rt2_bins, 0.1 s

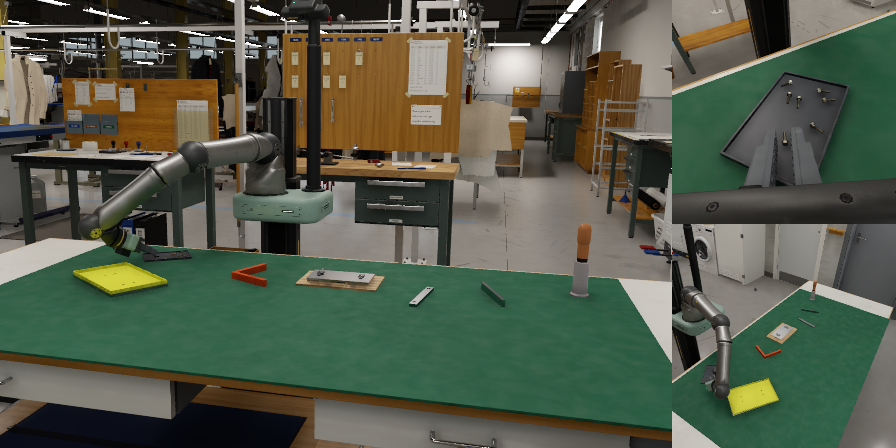R 433 -248 28, -78 40 -47, 46 89 0, 12. Base. Camera 2297 805 532, -95 -23 -20, -24 97 1

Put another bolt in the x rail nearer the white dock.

0 126 129 126 128 128 128 235 128 128 128
